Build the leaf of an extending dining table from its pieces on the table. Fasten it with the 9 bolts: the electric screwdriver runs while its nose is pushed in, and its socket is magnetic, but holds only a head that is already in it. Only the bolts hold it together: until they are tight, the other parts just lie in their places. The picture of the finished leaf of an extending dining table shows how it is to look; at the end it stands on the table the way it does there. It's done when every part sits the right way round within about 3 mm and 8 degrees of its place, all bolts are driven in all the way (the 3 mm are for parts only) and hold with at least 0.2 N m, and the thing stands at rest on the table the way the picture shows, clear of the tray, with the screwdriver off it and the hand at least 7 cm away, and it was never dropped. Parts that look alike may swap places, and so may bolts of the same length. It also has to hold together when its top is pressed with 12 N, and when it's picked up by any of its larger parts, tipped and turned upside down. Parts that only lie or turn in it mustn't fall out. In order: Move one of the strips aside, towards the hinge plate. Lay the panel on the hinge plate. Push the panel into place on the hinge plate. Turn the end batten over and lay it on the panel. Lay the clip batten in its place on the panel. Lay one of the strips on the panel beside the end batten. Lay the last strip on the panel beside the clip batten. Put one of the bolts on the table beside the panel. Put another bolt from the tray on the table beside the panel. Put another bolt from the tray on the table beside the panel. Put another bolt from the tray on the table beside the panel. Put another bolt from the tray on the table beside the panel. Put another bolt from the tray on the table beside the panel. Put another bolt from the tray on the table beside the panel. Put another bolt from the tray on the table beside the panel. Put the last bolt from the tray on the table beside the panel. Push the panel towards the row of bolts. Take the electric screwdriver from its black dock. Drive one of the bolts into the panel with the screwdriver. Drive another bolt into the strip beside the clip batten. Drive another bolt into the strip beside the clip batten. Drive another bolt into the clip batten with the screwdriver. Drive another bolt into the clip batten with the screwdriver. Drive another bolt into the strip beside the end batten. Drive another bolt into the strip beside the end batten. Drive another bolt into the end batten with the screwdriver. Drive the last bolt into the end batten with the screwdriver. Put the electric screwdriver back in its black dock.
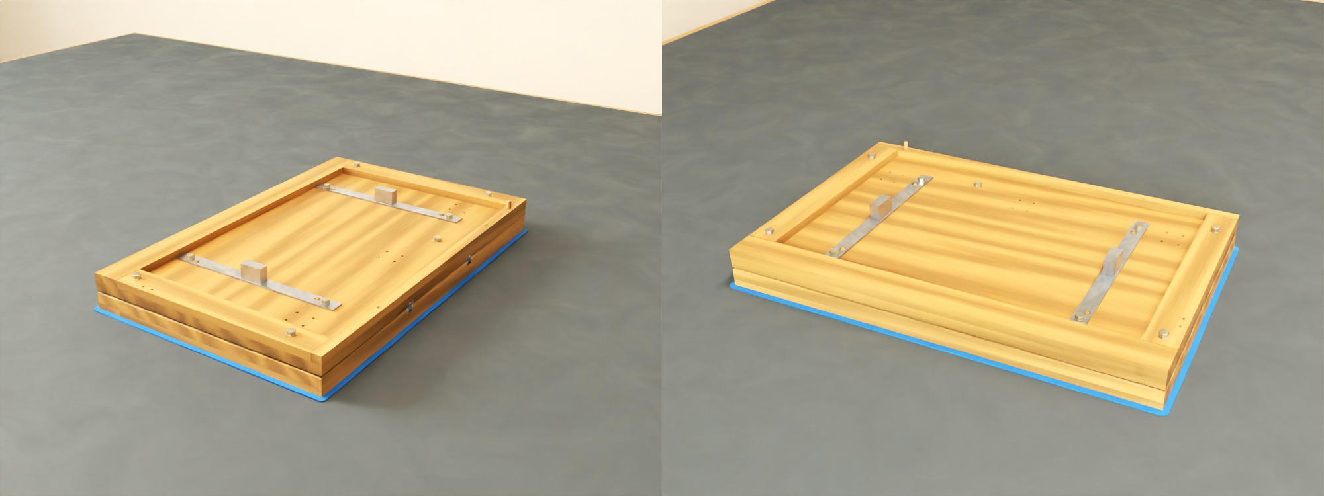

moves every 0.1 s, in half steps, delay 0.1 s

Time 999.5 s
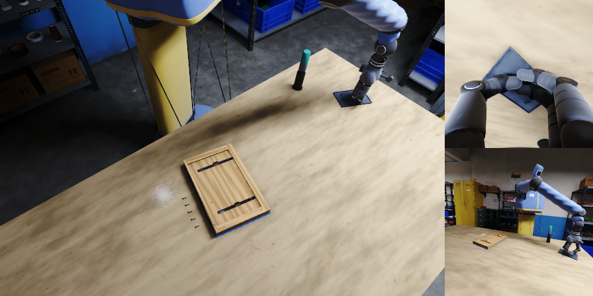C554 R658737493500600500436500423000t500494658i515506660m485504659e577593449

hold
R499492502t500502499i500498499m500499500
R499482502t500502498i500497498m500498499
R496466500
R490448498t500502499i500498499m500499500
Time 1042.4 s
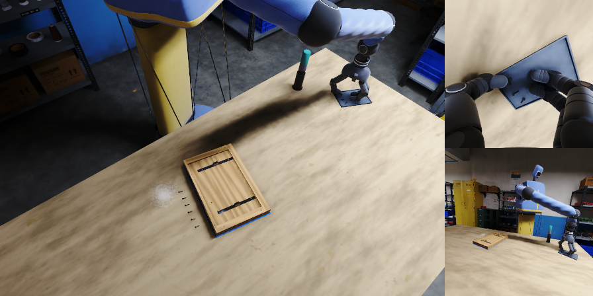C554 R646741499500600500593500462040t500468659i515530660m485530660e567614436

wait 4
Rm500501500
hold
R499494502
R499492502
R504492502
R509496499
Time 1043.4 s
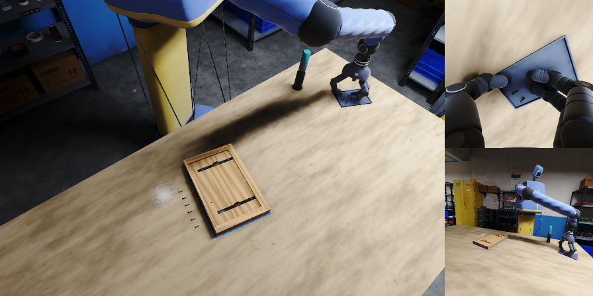C554 R646740499500600500593500462040t500468659i515530660m485531660e567614436

R514498497
R516498493
R518498492
R520496493
R519496495
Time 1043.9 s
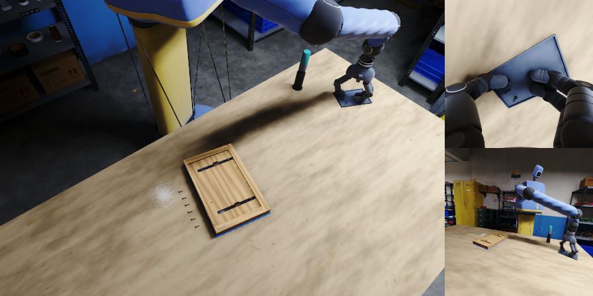C554 R650740497500600500593500462040t500468659i515530660m485531660e568614438

R519496495
R519498495
R517496494
R505490498
R491480505
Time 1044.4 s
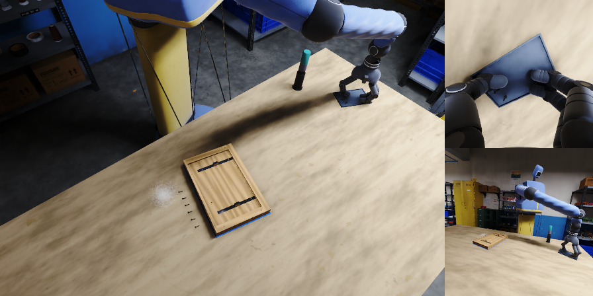C554 R655740495500600500593500462040t500468659i515530660m485531660e570613441

R483476510
R481476510
R486484507
hold
hold
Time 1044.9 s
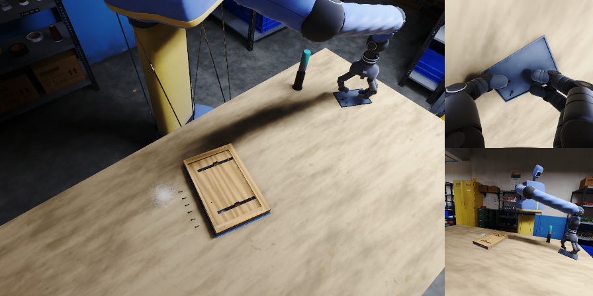C554 R652735496500600500593500462040t500468659i515530660m485531660e569611438

hold
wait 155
R498496504
R498494504
R499490502e503492503
R500486500
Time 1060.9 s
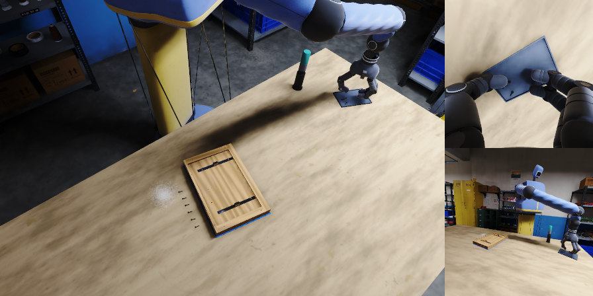C554 R652735496500600500593500462040t500468659i515530660m485531660e569610438

R498484499500496500500
R496486500500492500500
R493494495500482500500
R490504492500470500500
R490514492500468500500
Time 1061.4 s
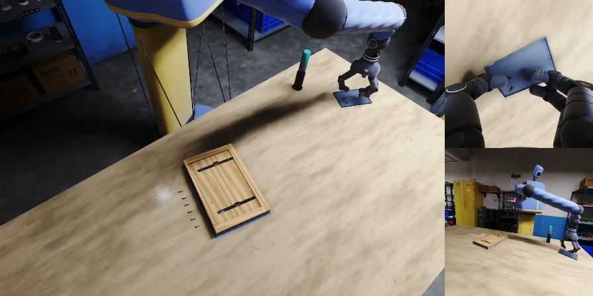C554 R651733495500600500597500475040t500468659i515530660m485531660e568608436

R491520494500474500500
R493520497500484500500
R496512500
R499504502
R499500502
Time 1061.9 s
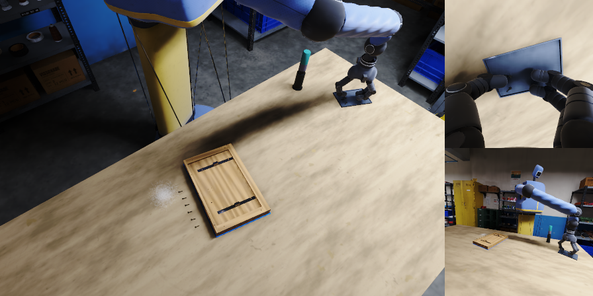C554 R650738494500600500599500488040t500468659i515530660m485531660e568609436

hold
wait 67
R499500502
R497502501
R497506501
R497506501
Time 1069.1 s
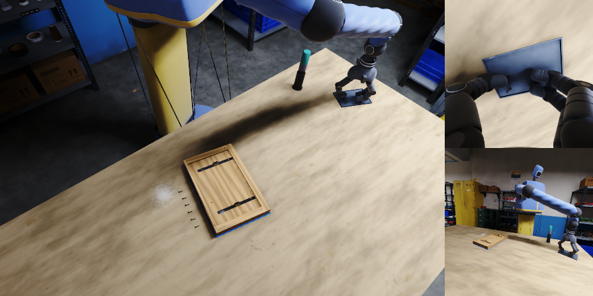C554 R649738494500600500599500487040t500468659i515530660m485531660e568610436

R497508501
R500508500
R499506502
R499498502
hold
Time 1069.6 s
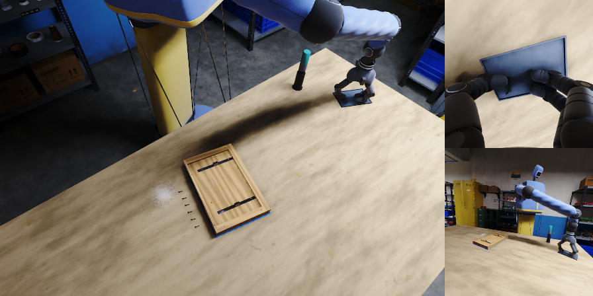C554 R649740493500600500599500487040t500468658i515530660m485531660e568611436

hold
hold
hold
hold
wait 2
R498496504
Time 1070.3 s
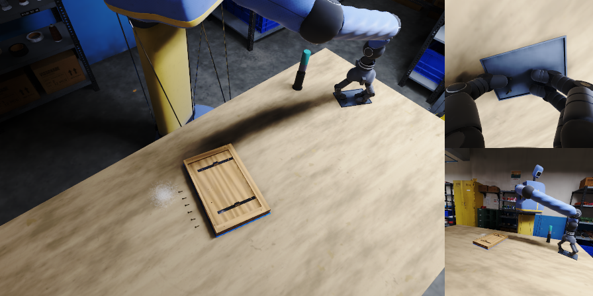C554 R649740493500600500599500487040t500468658i515530660m485531660e568611436

R501496503
R508496501
R513498501
R517498500
R519498501
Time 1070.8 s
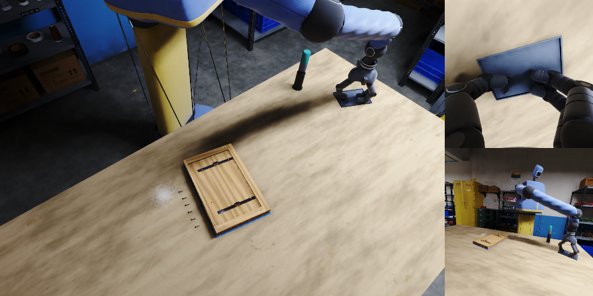C554 R651740493500600500599500487040t500468659i515530660m485531660e568611437

R521498502
R519496501
R519496501
R511490500
R495482502
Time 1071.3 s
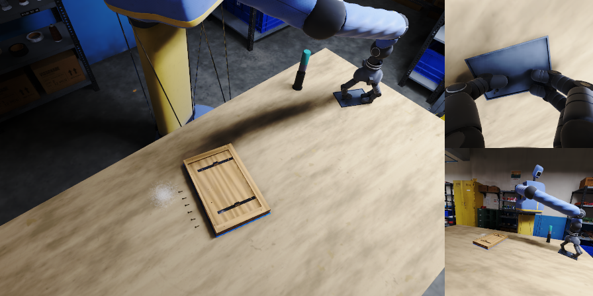C554 R657740493500600500599500487040t500468659i515530660m485531660e571611441

R484476502
R479478504
R483484504
hold
R499496502
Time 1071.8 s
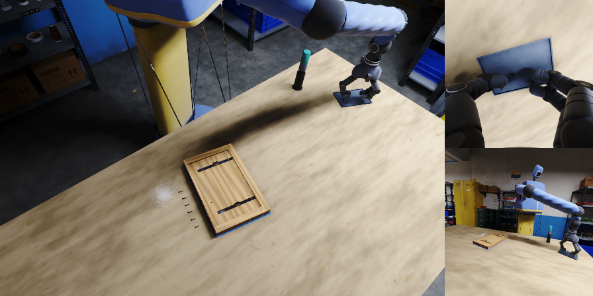C554 R653735493501600500599499487040t500468659i515530660m485531660e569609437

hold
hold
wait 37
R498496504
R497492503
R497484501
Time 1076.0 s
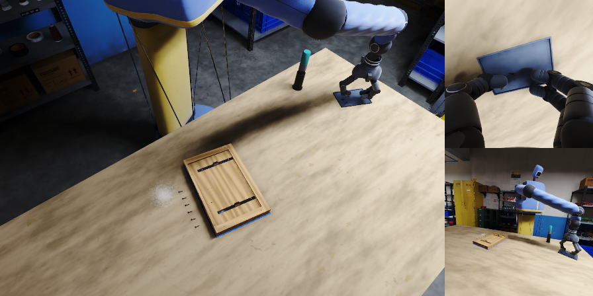C554 R653735493500600500599500487040t500468659i515530660m485531660e569609438

R497480501t500501500i500499500m500499500
R497480501500490500500
R497484501500476500500t500502500i500498500m500498500e507480505
R499490502500458500500t500502499
R498494504500442500500t500506498i500496499m500496499
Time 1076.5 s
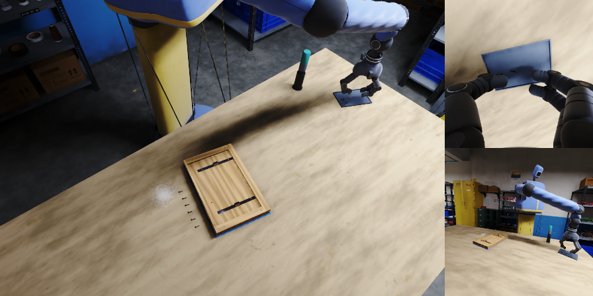C554 R653732493500600500600500495038t500469659i515530660m485530660e569606436

R498500504499432502500t500509497i500493498m500493498
R499498502500428500500t500510496i500492497m500492497e513474516
R499498502500428500500i500493498m500493498
R497496501500426500500t500506498i500494498m500494498
R496500505500426500500t500504500i500496499m500496499
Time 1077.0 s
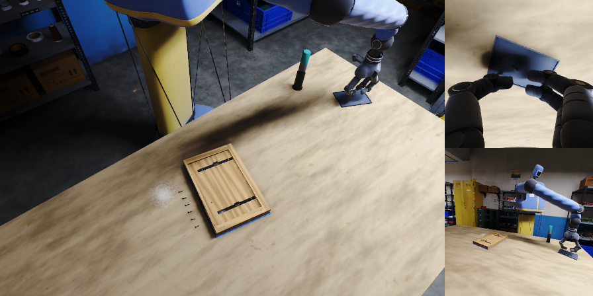C554 R653731493500600500585500553020t500479655i515521657m485522657e571598439

R500496504500428500500i500496500m500496500e513472516
R498498504500428500500t500494504i500504503m500504503
R498498504500426500500t500493504
R499496502500426500500e511470520
R497498503500428500500m500502501
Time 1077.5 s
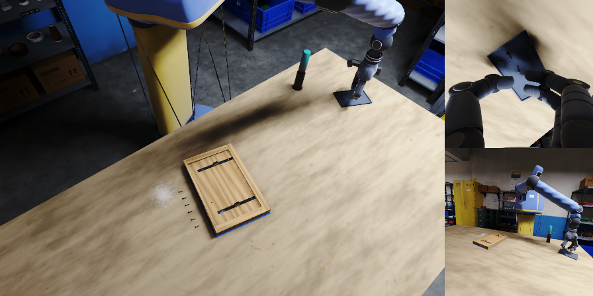C554 R653732494500600500527500596021t500477658i515521659m485522659e574588443

R497498503500428500500
R499494502500428500500
R498500504500426500500e505498513
R498500504500426500500e502508505
R498500504500428500500e500512500
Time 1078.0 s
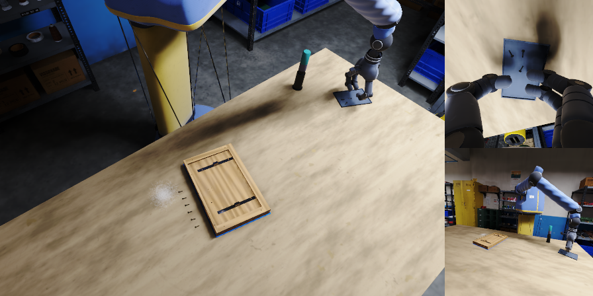C554 R652732494500600500468500595024t500476658i515522660m485523660e575583445

R498498504500428500500
R499494502500426500500e502502505
R498498504500426500500e504506506
R497504501500428500500e503516499
R501498503501428498500e505506504
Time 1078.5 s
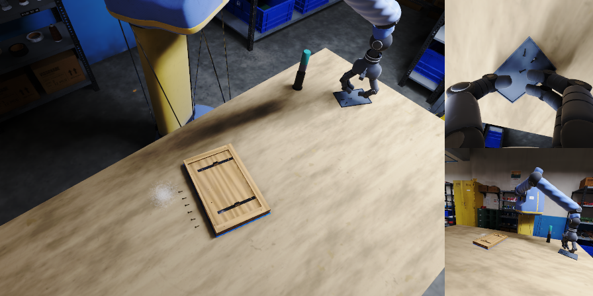C554 R652732494499600501416499554024t500476659i515522660m485523660e575584446

R497504503500428500500e502516501
R497500503498426499500e503508503
R497500503498426499500e500514500
R501492503501428498500
R497502503500426500500e503504508
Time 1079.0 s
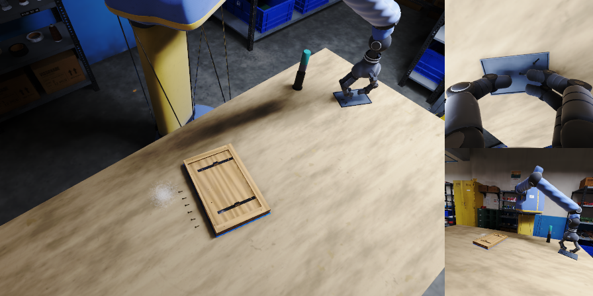C554 R652733494500600500401500484024t500476659i515522660m485523660e575584445

R499496502500426500500e504504506
R497500503500428500500e503510503
R498502504500428500500e501512503
R498502504500428500500e501512503
R497500503500426500500e500512500
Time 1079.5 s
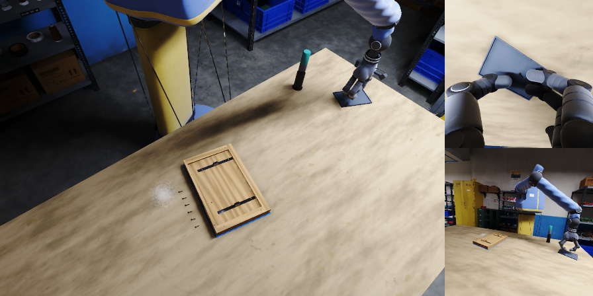C554 R652733494500600500428500431024t500476659i515522660m485523660e576584446

R502492501501426498500e500504500
R498496504500428500500e503508503
R496502505500428500500
R496502505498426499500e502508505
R501494503498428499500
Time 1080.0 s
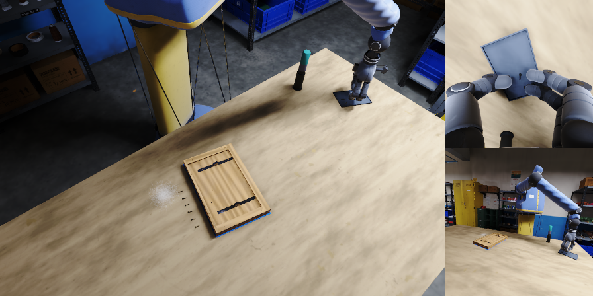C554 R651734494500600500493500400024t500476659i515522660m485523660e576583446

R497504503500430500500
R502502501500442500500
R498512504500458500500
R498514504500476500500
R497512501
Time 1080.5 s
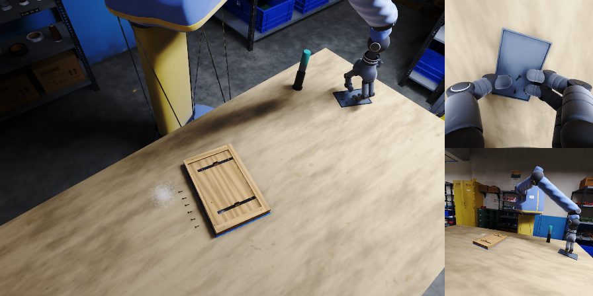C554 R652735495500600500541500409024t500476659i515522660m485523660e577581450

R499508502
hold
hold
hold
hold
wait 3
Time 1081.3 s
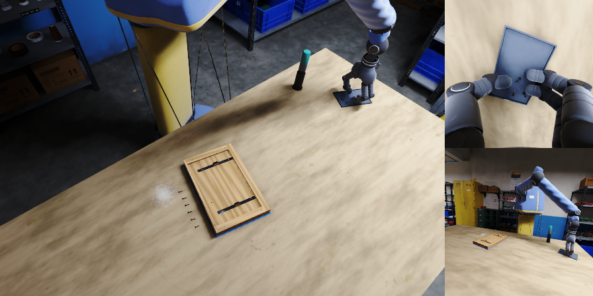C554 R652738494500600500545500411024t500476659i515522660m485523660e577582450

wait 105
Rt500505500i500496500m500496500
R498500504t500506500m500495500
R497502503i500496500
R497506503t500504500i500496500m500495500
R499508502i500496500m500495500
R499508502t500503500i500496500
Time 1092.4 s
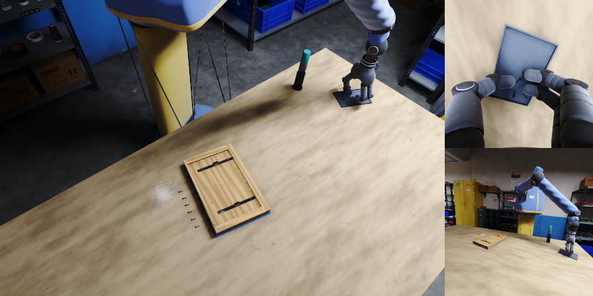C554 R651739495500600500545500411012t500482659i515517660m485516660e578583450

R499506502t500500499i500499500m500499500
R498506504t500504498i500497499m500497499
R498506504t500508495i500493497m500493497
R499504502t500510495i500492496m500492496
R500504500i500493497
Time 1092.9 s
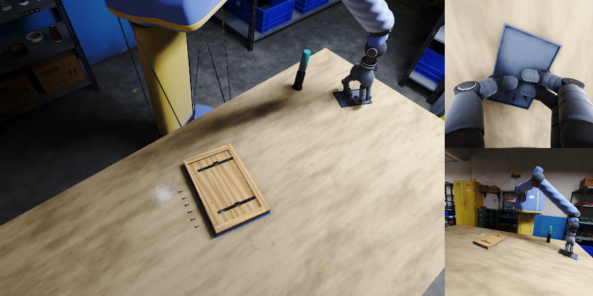C554 R651741495500600500545500411000t500488656i515512658m485511658e578585451

R497502501t500495504i500504503m500505503
R497502503
Rt500491506
R499500502t500492506
Rt500497502
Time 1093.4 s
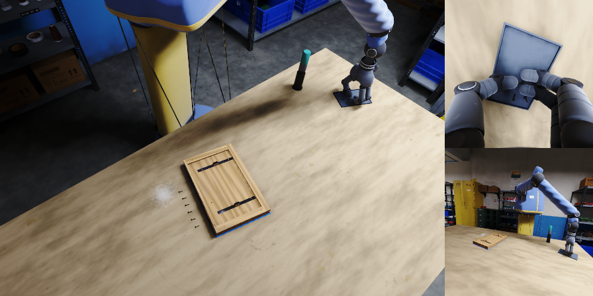C554 R651741495500600500545500411003t500486658i515512659m485512659e578585451

Ri500503502m500503502
Rt500498501i500502501
hold
Ri500502501
Rt500504501i500496501m500496501
R499500502
Rt500505500i500495500m500495500
Rt500505500i500495500m500496500
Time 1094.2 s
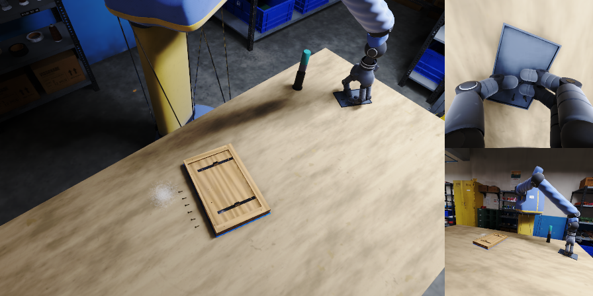C554 R652741495500600500545500411000t500488659i515510660m485510660e578585451

Rt500502499i500498499m500498499
Rt500506496i500495497m500495497
Rt500510493i500491495m500491495
hold
R497496501
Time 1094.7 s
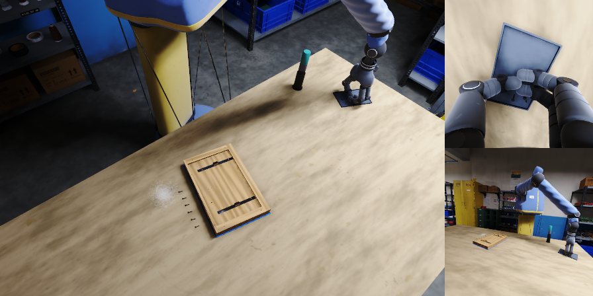C554 R652742495500600500545500411000t500494656i515504658m485504658e578585451

R499490502t500507496i500493497m500494497
R499484502m500495498
R499482502t500506497i500495498
R499482502t500505498i500496499m500497499
R499482502t500503499i500497499m500498499
